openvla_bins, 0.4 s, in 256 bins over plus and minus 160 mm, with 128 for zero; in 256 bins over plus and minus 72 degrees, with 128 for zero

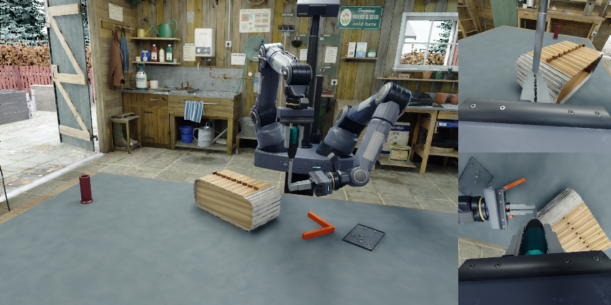R 211 -28 1064, -2 96 26, -99 2 -15, 31. L 218 119 1108, -99 16 1, -3 -27 96, 2. Base. Camera 567, 3 -96 -28

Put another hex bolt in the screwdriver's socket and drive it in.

128 128 128 128 128 128 0 128 128 128 128 128 128 39 128 128 128
